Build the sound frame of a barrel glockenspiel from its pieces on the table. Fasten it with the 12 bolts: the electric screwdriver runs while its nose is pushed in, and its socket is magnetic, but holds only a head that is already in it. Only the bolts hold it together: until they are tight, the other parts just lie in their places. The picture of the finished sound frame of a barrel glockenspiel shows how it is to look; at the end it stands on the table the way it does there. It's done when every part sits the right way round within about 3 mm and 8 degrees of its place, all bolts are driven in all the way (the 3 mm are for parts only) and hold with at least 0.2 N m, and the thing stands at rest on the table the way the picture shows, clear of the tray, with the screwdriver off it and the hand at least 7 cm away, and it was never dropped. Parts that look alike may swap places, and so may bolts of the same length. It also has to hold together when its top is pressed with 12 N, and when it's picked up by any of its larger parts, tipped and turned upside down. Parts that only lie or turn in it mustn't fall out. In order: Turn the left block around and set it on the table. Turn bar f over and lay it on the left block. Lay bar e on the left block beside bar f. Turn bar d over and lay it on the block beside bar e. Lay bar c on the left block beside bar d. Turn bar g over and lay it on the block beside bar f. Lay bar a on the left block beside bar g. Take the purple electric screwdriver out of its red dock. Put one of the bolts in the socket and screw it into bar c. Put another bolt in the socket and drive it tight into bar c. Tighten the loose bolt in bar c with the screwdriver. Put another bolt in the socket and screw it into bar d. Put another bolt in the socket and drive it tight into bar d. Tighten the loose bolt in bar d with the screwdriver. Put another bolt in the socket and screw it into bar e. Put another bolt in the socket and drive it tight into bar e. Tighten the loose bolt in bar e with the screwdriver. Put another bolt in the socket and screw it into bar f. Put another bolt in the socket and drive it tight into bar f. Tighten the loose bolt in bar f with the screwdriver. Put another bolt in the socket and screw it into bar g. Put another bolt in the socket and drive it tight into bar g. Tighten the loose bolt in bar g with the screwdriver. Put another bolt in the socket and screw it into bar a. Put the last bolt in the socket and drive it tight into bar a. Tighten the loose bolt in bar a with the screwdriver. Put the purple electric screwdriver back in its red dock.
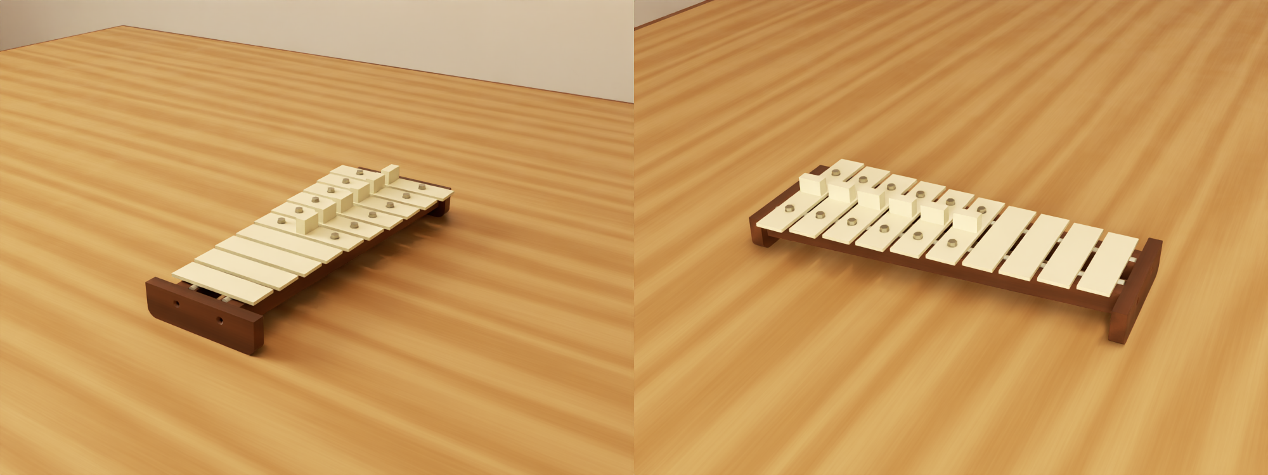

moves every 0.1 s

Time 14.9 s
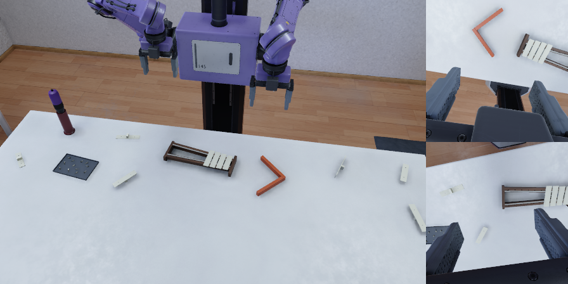C545 R453674506500600499599500483094e399635568 L542671460500600499402500517094e565621540

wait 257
R501501500500501500500
R503505498500504500500
R507512495500509500500
R514526488500520500500
R521539482500531500496
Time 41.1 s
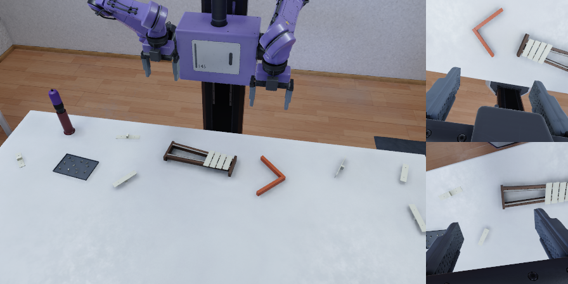C545 R455678505500600500596500473094e400636566 L542671460500600499402500517094e565621540

R527550477500540500500
R530556474500544500500
R531558474500546500500
R532559474499547499500
R533559474499547499500
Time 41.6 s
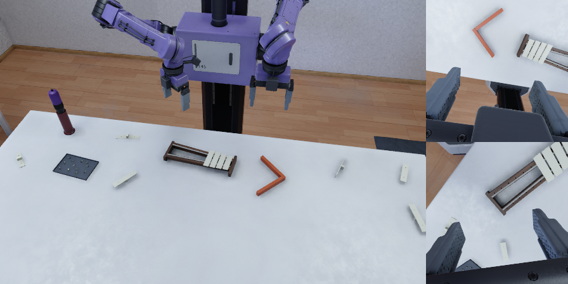C545 R467700495499600501564501423090e406640551 L542671460500600499402500517094e565621540

R534560473499547499500
R534560472499546500500
R533559472499546500500
R533558473499546500500
R530556476499543499500e532525470
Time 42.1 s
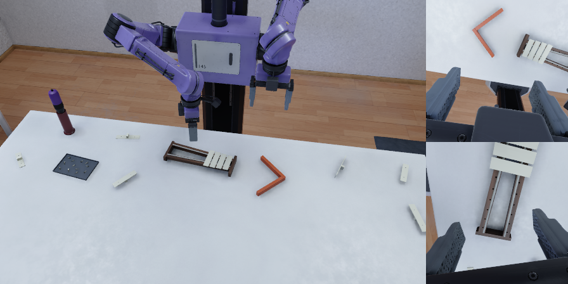C545 R481725484499600501502501400090e419649535 L542671459500600499402500517094e565621540

R524549482498534499500
R516542489498523499500
R508534494499513500500
R502529498
R500521499
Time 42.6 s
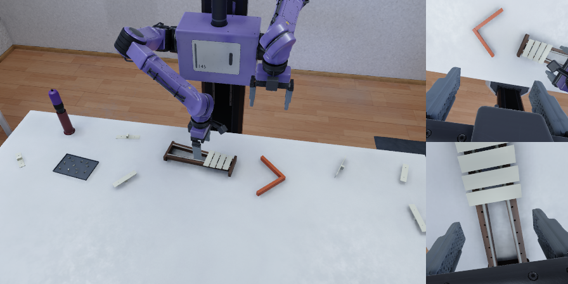C545 R488742479500600501469500405090e427657527 L542671460500600499402500517094e565621540

R500514500
R500507500
hold
hold
hold
hold
R500500500
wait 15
R500502500
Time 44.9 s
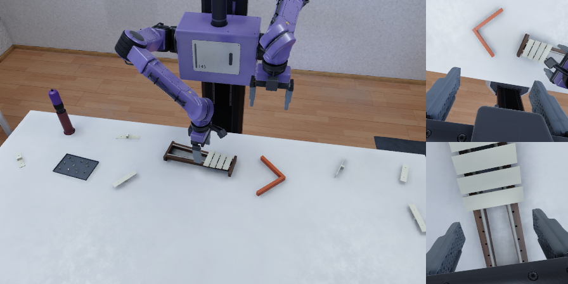C545 R488746479500600500468500405090e427659526 L542671460500600499402500517094e565621540

R499504500
R499509501
R499514501
R499518501
R499519500
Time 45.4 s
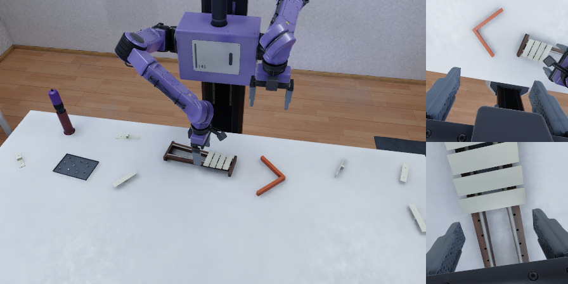C545 R487750479500600500468500405090e427661526 L542671460500600499402500517094e565621540

R499518500
R499516499
R500511500
R500506500
hold
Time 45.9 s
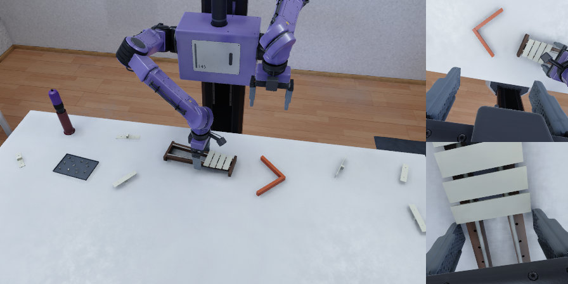C545 R487756479500600500468500405090e428664524 L542671460500600499402500517094e565621540

hold
R500500500500500500460
R500500500500500500460
R500500500500500500460
R500500500500500500490
R500500500500500500490
R500500500500500500490
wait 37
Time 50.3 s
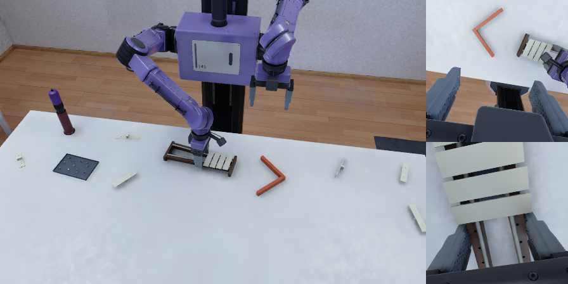C545 R487756479500600500469500405068e428664524 L542671460500600499402500517094e565621540

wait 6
R500499500
R500495501
R500488501
R500478501
R499472501500503500500
R498475502500508500500
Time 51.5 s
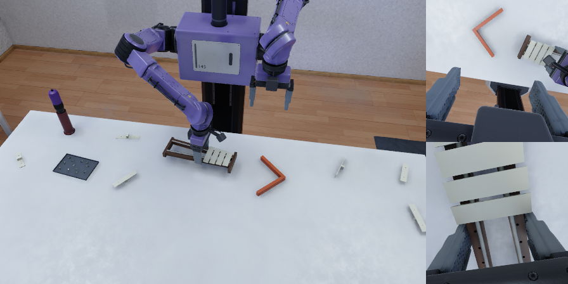C545 R487749479500600500467500406068e427661526 L542671460500600499402500517094e565621540

R496482502500515500500
R493491502500523500500
R491497502500528500500
R490500502500531500500
R490501503500532501500
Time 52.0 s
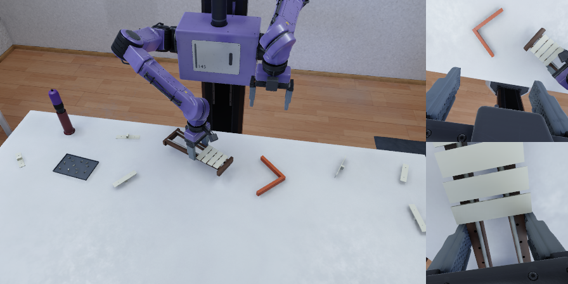C545 R484747480500600500436500423068e424658528 L542671459500600499402500517094e565621540

R490501502500532501500e496495504
R490501502500532501500
R490500502500532500500
R490500503500533500500
R490499503500533500500
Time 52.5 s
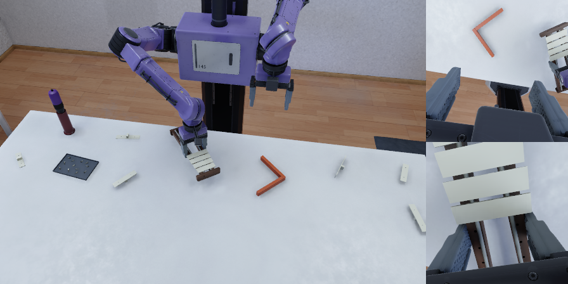C545 R480747481500600500408500461068e422657529 L542671459500600499402500517094e565621540

R490500503500533500500
R490500502500532500500
R490500502500532500500
R490500502500532500500
R490500503500532500500e496495504
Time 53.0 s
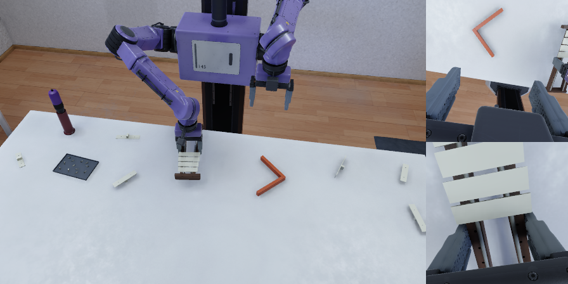C545 R476747482500600500400500508068e418656531 L542671459500600499402500517094e565621540

R490500503500533500500
R490500503500533500500
R490501503501533500500
R490501503501532500500
R490501503500532500500
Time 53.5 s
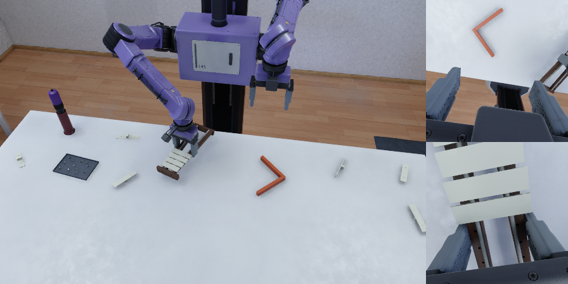C545 R472748483500600500415500553068e416655532 L542671459500600499402500517094e565621540

R490501503500532500500
R490500503500533500500
R490500503500533500500
R491500503500532500500
R491502503500529500500
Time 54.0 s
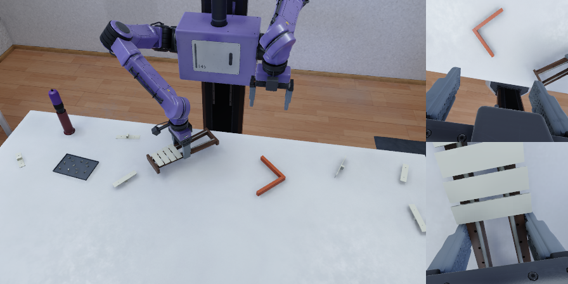C545 R468749483500600500449501586068e414654534 L542671459500600499402500517094e565621540

R493504502501523500500e499498501
R495508501501515500500
R498513500500508500500
R500516500
R500515500
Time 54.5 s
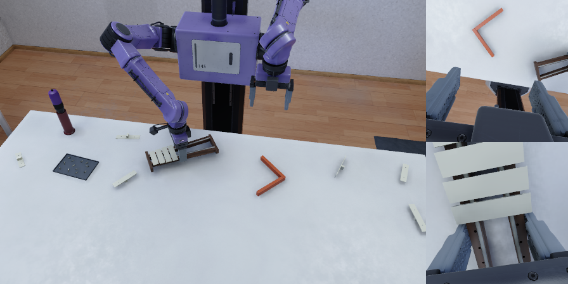C545 R466753484500600500465500594068e414654533 L542671460500600499402500517094e565621540

R500511500
R500506501
hold
R501501501
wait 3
R500501500
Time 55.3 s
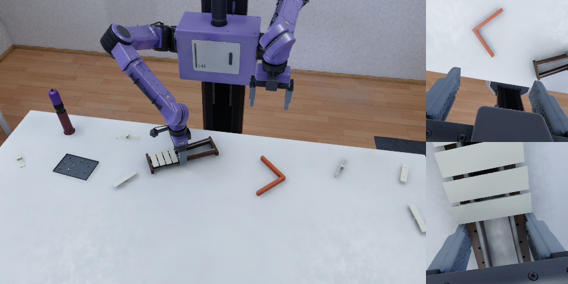C545 R466756484500600500465500594068e414656532 L542671460500600499402500517094e565621540

hold
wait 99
R500502500500500500522
hold
hold
hold
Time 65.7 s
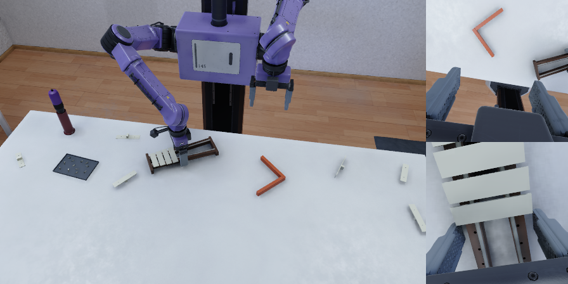C545 R466756484500600500465500594090e414656532 L542671460500600499402500517094e565621540

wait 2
R500499500
R501496501
R500492501
R499484500
R494478498499499501500
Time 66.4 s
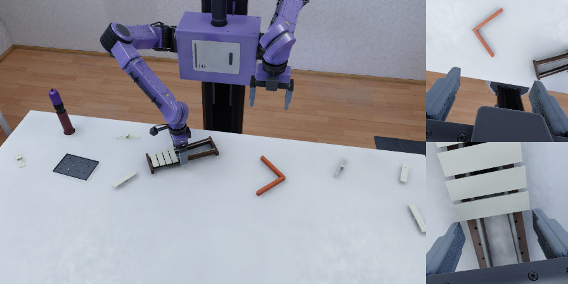C545 R466753484500600500465500594090e414655533 L542671460500600499402500517094e565621540

R482477492496496505500
R467481485492491509460
R451486478489487514460
R440489472487484518462
R433489468487482521500
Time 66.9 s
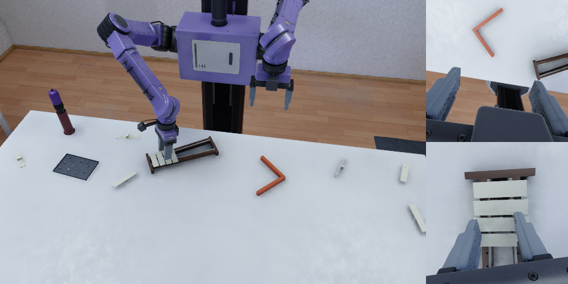C545 R450746476486598486451505587034e411649538 L542671460500600499402500517094e565621540

R432489466487482523500e504486510
R436491467488483522500
R444495471490486520500
R459504478493490514500
R473512485496494509500
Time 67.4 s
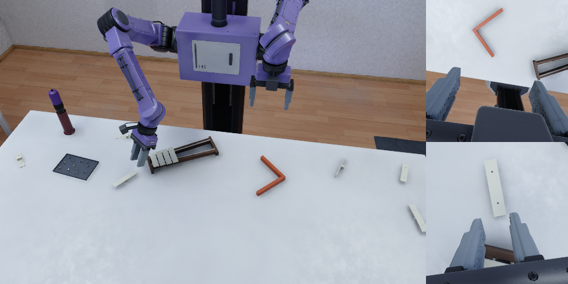C545 R427745464466588467433501574034e412646541 L542671460500600499402500517094e565621540

R485519490
R492520493
R495515495
hold
hold
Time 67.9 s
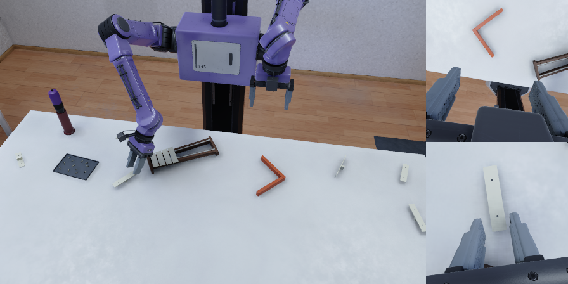C545 R423751462464587466432500573034e412650538 L542671459500600499402500517094e565621540

hold
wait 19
R499502500
R498504499
R496509498
R495512497
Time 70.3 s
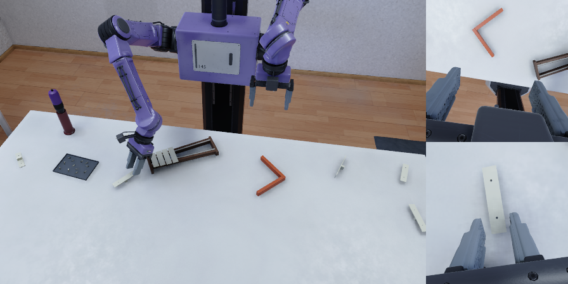C545 R423753461464587466432500573034e412650537 L542671460500600499402500517094e565621540

R494513496500501500500
R495511496
hold
hold
hold
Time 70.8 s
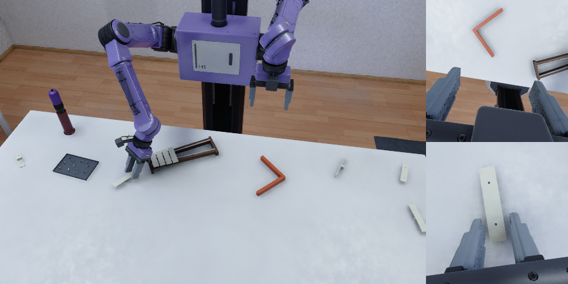C545 R421756460463587466433500574034e412653535 L542671460500600499402500517094e565621540

R500500500500500500496
hold
R500500500500500500496
R500500500500500500496
R500500500500500500496
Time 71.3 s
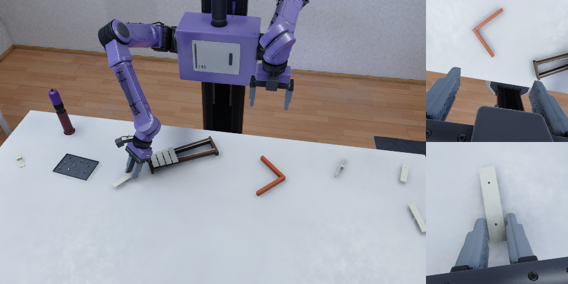C545 R421756460463587466433500574024e412653535 L542671460500600499402500517094e565621540

R500500500500500500496
R500500500500500500496
R500500500500500500496
hold
hold
R500500501500500500496
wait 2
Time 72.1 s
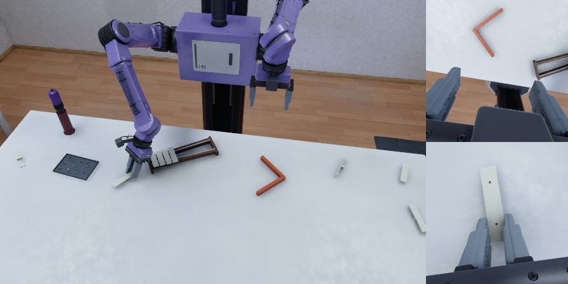C545 R421756460463587466432500574021e412653535 L542671460500600499402500517094e565621540

hold
R500500500
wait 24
R500499500500500500492 L499501500500500501500
R500495500 L495505501501499504500
R500489500 L488512501502496511500
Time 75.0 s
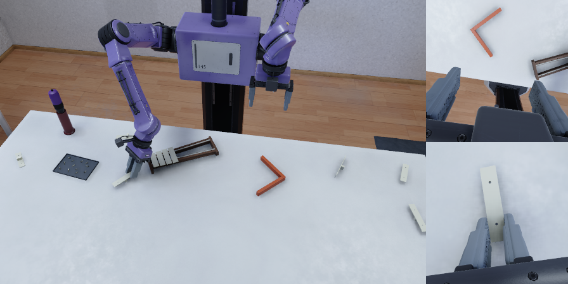C545 R421756460463587467433500574020e412653535 L541672460498600499401498517094e566621540

R501479500 L475525502505492522500
R505471500500501497500e498485511 L464537503508489533492
R514469500501505489500 L455546504512487541500
R525470500502511479500 L452548504515486546500
R538473500504517468500 L450548504517486547492
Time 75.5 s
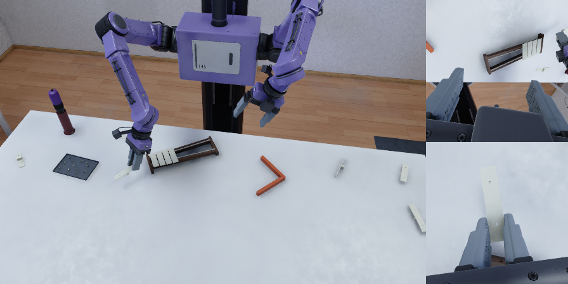C545 R426744460474592470439509579020e409649540 L525689461449586509414449497078e577625535

R548473500506522460500 L450546503519486547500
R555473500509525455500 L451546503521488546492
R557471501512526454500 L452546503522490546500
R557470501516526454500 L455546503523492546492
R556468502520525455500 L459543503522493543500
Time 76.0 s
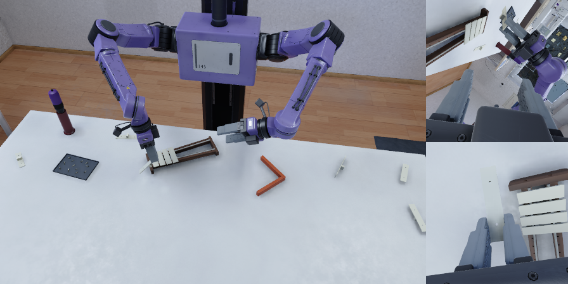C545 R448733460525596485481520596020e400656542 L505708462407533517463414466062e594647517

R555467502523524456500 L464535503519495536492e505573463
R555465503526523457500 L469524503514497527500
R555464502529522458500 L471513504508498516492
R554464502532520460500 L474506504
R552465501533517462500 L481502504501499503492
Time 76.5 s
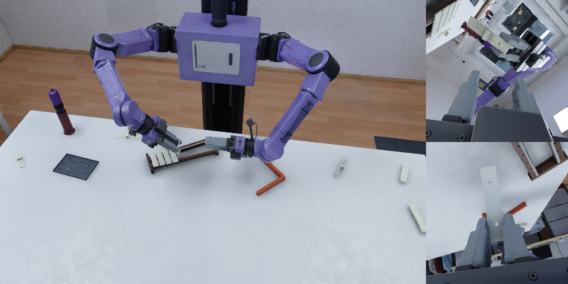C545 R471718461573568502515481597020e399667538 L492716464401501516491413451038e593668505

R547468500531513466500e506533485 L489501502
R535475499524509474500e504532489 L495500501500500500492
R522484498516506483500
R510492499509503491500 L499500501500500500492
hold
